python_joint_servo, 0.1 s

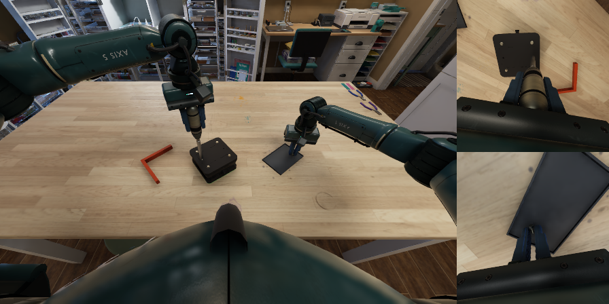R joints 69 38 -80 70 -104 82 -139, 554 -267 775, 0 0 -100, 17 99 0, 9. L joints 98 29 -89 94 -82 95 -94, 471 95 982, 0 0 -100, -34 94 0, 33. Torso joints 345. Base. Head 0 48. Camera 108 0 1271, 67 0 -74, 0 -100 0
right.servo_j([1.210, 0.662, -1.398, 1.214, -1.819, 1.425, -2.429])
right.gripper.move(0.009)
left.servo_j([1.718, 0.498, -1.547, 1.633, -1.432, 1.655, -1.648])
left.gripper.move(0.033)
torso.move(0.345)
base.move(0.000, 0.000, 0.000)
head.move(0.002, 0.839)

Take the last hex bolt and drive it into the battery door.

right.servo_j([1.209, 0.662, -1.398, 1.214, -1.819, 1.424, -2.428])
right.gripper.move(0.013)
left.servo_j([1.718, 0.500, -1.544, 1.634, -1.430, 1.653, -1.649])
left.gripper.move(0.000)
head.move(0.003, 0.839)
